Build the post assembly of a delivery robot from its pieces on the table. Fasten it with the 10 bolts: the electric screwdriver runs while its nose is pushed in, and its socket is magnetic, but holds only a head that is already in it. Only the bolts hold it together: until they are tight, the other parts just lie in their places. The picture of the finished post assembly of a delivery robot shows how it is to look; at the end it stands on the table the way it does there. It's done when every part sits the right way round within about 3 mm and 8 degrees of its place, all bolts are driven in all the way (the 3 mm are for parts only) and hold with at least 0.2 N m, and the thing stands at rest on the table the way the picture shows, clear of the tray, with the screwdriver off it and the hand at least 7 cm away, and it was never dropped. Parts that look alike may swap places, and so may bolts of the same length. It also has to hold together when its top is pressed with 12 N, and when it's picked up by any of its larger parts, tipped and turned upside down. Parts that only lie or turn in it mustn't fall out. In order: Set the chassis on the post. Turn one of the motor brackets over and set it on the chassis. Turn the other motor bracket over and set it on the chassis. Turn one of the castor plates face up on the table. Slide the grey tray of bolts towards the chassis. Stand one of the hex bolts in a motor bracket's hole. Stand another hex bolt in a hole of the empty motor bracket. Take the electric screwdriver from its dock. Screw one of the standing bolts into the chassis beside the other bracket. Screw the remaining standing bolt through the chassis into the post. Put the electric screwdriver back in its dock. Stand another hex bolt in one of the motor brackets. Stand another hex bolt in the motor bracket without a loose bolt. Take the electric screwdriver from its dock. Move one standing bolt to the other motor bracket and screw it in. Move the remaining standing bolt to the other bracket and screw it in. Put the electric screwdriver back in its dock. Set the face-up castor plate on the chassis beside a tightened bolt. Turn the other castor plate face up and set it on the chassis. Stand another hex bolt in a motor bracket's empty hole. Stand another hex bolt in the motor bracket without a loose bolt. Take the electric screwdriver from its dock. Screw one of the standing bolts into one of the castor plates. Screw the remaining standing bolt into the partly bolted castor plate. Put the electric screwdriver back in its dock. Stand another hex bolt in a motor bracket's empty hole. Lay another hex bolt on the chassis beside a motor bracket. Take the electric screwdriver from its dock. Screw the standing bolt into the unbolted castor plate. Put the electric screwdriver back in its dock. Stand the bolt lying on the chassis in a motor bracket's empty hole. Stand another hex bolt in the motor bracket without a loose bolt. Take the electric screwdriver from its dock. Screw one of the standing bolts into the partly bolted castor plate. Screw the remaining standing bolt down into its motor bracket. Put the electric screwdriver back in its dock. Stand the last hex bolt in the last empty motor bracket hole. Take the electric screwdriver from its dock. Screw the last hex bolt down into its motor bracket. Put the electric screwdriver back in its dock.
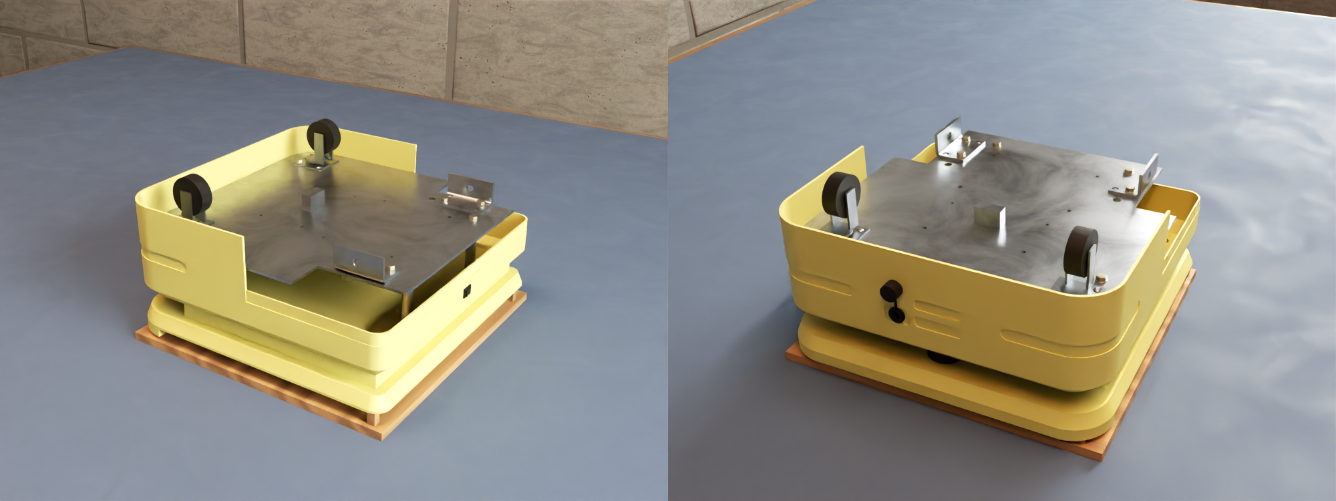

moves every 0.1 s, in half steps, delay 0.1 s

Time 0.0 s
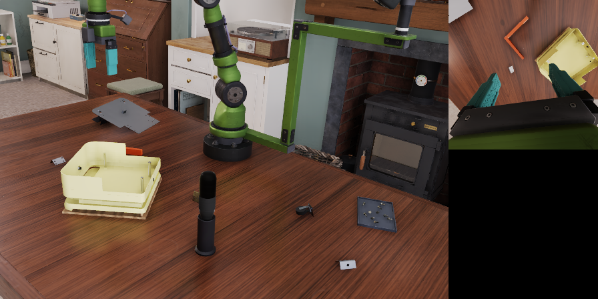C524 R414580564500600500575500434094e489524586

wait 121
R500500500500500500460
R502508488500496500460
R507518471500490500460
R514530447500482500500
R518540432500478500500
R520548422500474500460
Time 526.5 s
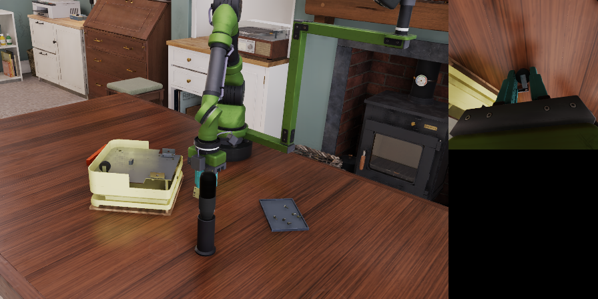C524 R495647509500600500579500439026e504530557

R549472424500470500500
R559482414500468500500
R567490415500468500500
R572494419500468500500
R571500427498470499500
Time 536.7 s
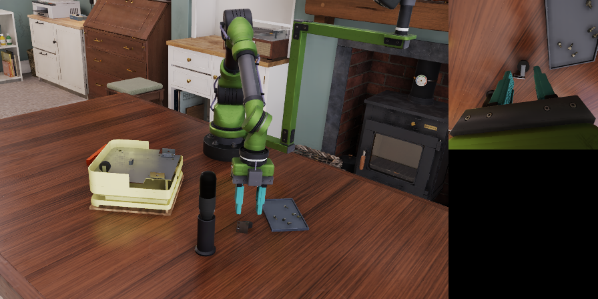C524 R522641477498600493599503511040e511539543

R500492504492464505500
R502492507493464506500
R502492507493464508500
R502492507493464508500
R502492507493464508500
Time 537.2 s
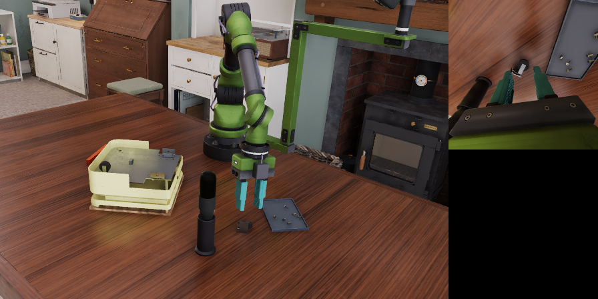C524 R522639479496599484589510544040e510535548

R502494507493464508500
R502494507492464510500
R502494507494466510500
R502494507494466510500
R501494509494466510500
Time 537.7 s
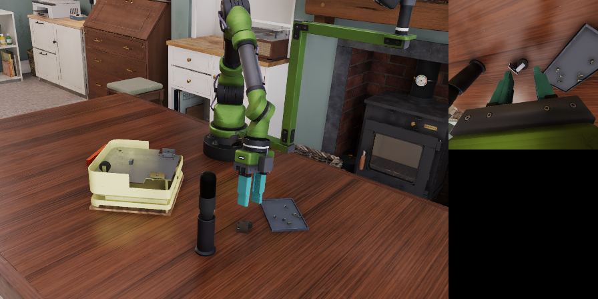C524 R523638481495597476569521569040e510532552

R501494509493464512500
R502494507493464512500
R503494508493466512500
R501494509493466512500
R503494510494466515500
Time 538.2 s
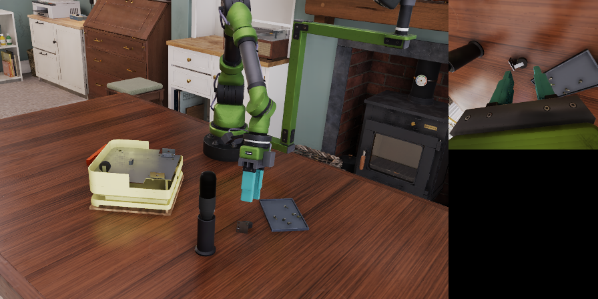C524 R523636483493595468541532586040e510530557

R501494509494466515500
R502494507494466515500
R502496507494466515500
R501496509493468517500
R503494510493468517500
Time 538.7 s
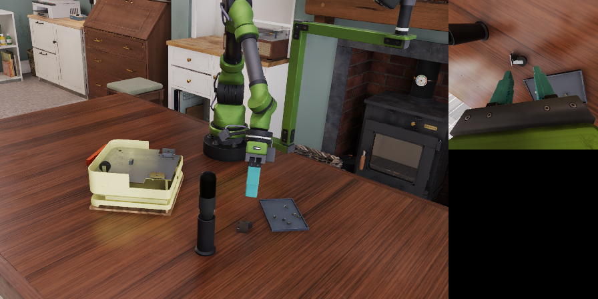C524 R523634485492592461507540591040e511528561

R503494508495468518500
R501494509495468518500
R501496509495468519500
R501496509495468519500
R503496510495468519500
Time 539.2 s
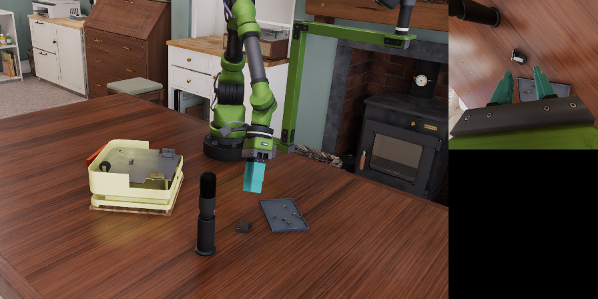C524 R524633488490588453473543586040e513526565

R503494510495468519500
R501494509495468519500
R502496507495470519500
R503496510496470522500
R503496510496470522500
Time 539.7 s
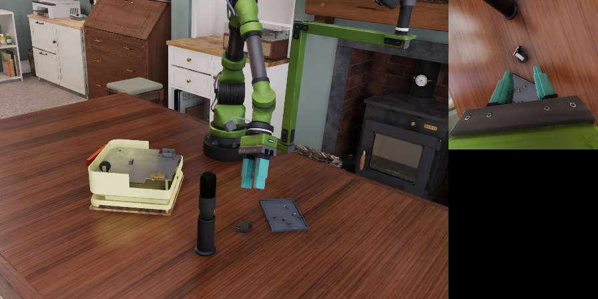C524 R524632490489583446442539572040e515525569

R501496509496470522500
R501496509495472524500
R503496508495472524500
R503496510495472524500
R501496509495472524500
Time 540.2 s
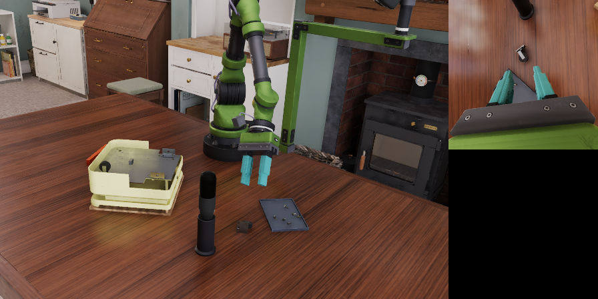C524 R525631492487579440418526551040e516524572

R501498509497472525500
R502500505497472525500
R501504503497474525500
R500508496497478520500
R497512490498484516500
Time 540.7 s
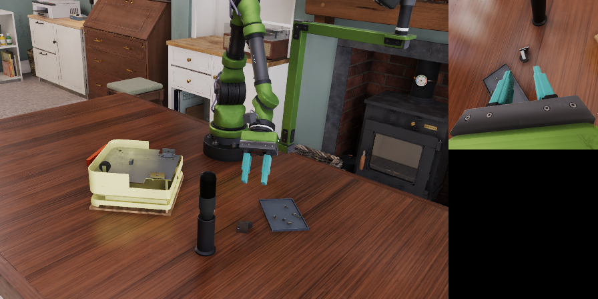C524 R525631494487573433403505525040e517524572

R496518483498492510500
R497522480
R497514486
hold
hold
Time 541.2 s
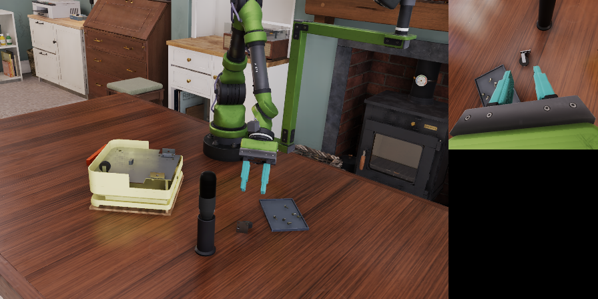C524 R525635490486572432402500520040e517526565

R500500500
Re483502493
hold
hold
hold
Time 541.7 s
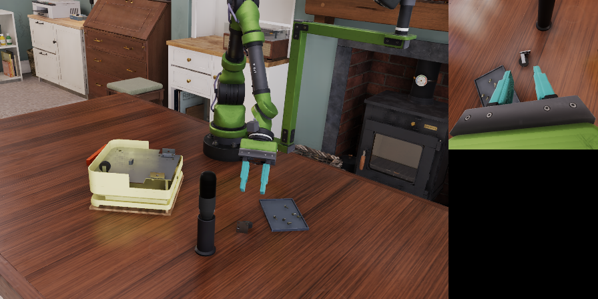C524 R524635490486572432402500520040e515526565

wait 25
R499502497
R497514486
R493526474
R490536464500502500500
R491542458
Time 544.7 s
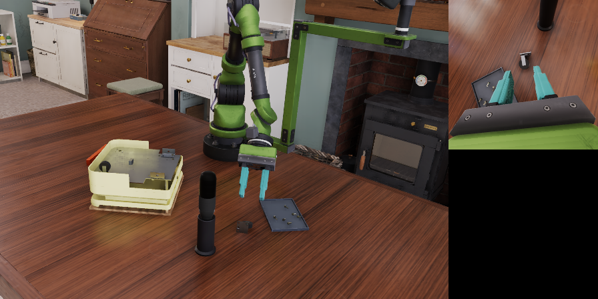C524 R524638486486572432402500520040e515528560

R491546458
R490542460
R491534467
R496524477
R498512489
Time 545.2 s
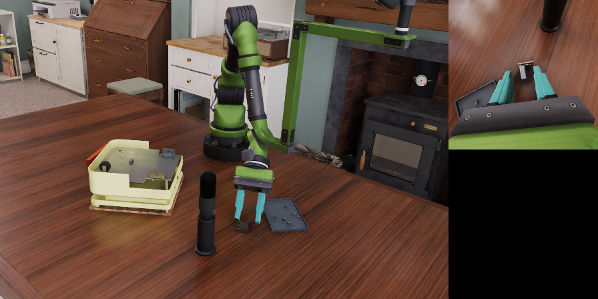C524 R521649476486572432402500521040e514537546

hold
hold
hold
Re494500500
hold
hold
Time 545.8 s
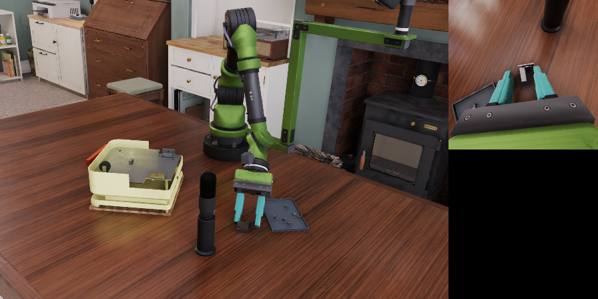C524 R521650475485572432402500521040e513538544

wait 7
R500500500500500500460
hold
hold
hold
hold
hold
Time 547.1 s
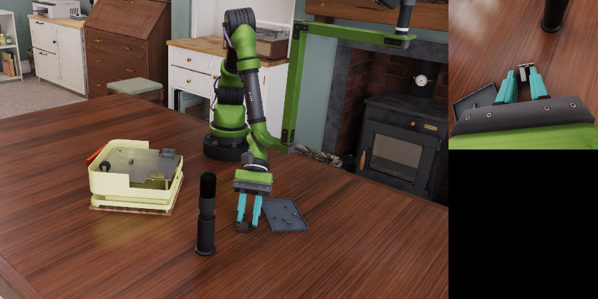C524 R521650476486572432402500521026e513538544

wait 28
R500484500
R500464500501502498500
R500464500500510494500
R499482502501520487500
R497494501500526483500
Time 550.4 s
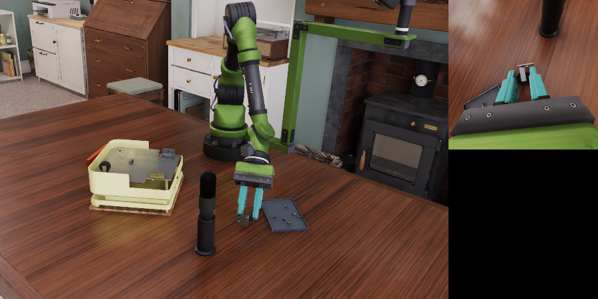C524 R521644476485572433403503525026e513535548

R498496499499530480500
R498494499500532478500
R499494502500534478500
R499496502497534480500
R500496500496532481500
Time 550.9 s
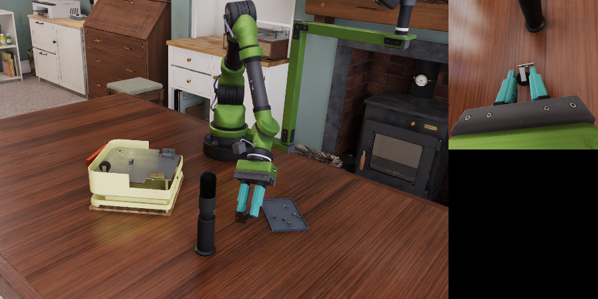C524 R521643476480575437417520552026e513534549

R497496501496532481500
R497494501496534481500
R497494501496534481500
R500496500496532481500
R500496500496534481500
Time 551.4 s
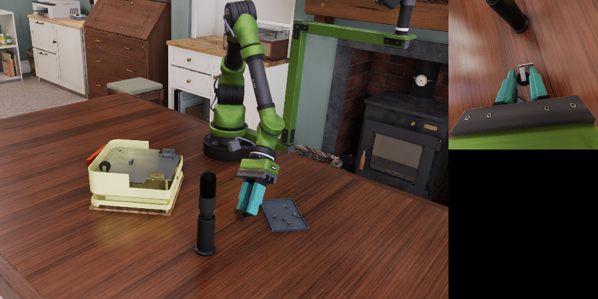C524 R520642476474577442441535573026e513534549

R499496502496534483500
R499494502496534483500
R499494502493534484500
R500494500493534484500
R500496500493534484500
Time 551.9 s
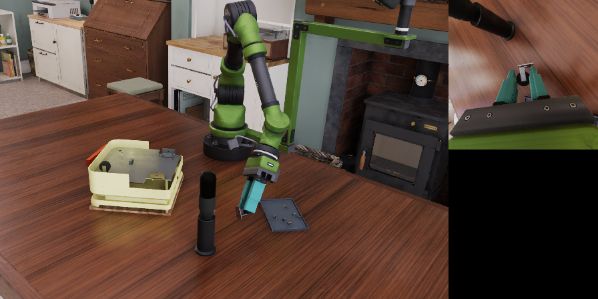C524 R520640476469579447473546584026e513534549

R499496502493534484500
R499496502493534484500
R500494500492534486500
R500494500492534486500
R500494500490534487500
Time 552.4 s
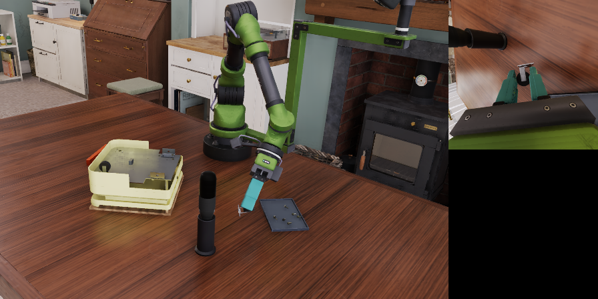C524 R520639477464580452507553584026e514535548

R500496500490536487500
R500496500490536487500
R500494500490534487500
R499494502490534487500
R500494500489534489500
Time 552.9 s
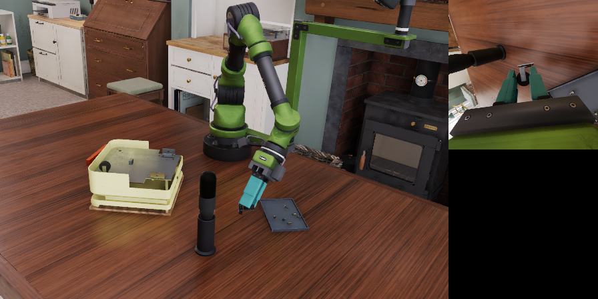C524 R520638477459580457539558572026e515536547

R500496500489534489500
R500496500489536489500
R500494500488536491500
R500494500488534491500
R500494500486534492500
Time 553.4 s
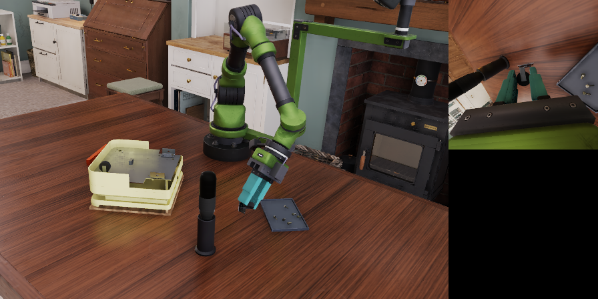C524 R520636477453580463564559548026e516537546

R500496500486536492500
R501496498486534492500
R502496501486534492500
R502496501486534492500
R503496499483534493500
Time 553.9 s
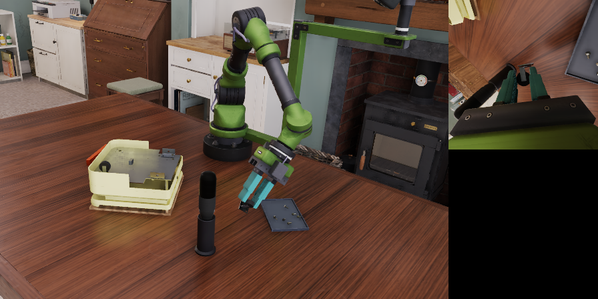C524 R520635477448580469579559517026e519538544

R501498496483534493500
R503500499485534494500
R503502499484534496500
R503502499482534495500
R501502498482534495500
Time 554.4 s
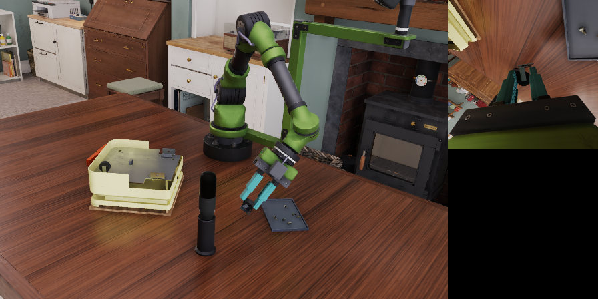C524 R521635476443578474582554483026e522540542

R502504501482534497500
R502504501482534497500
R500504500482532497500
R500504500482532497500
R500504500479532498500
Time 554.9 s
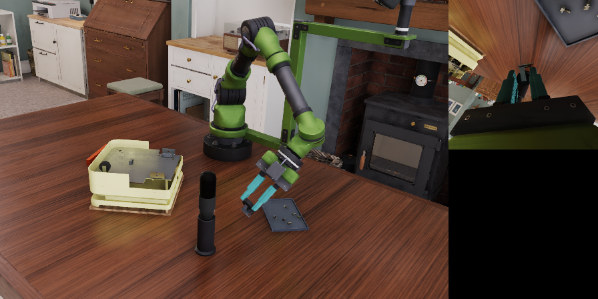C524 R521636476438576480573546450026e525543540

R500504500479534498500
R500504500481532499500
R500504500480532501500
R500504500478532500500
R501504503478532500500
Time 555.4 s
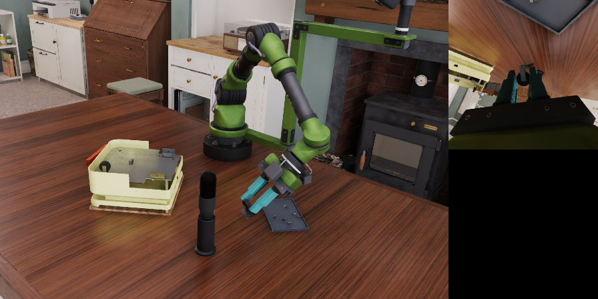C524 R521637476433573486553534422026e528547538

R499504502478532500500
R497506501478530502500
R500504500478530502500
R500504500478530502500
R499504502478530502500
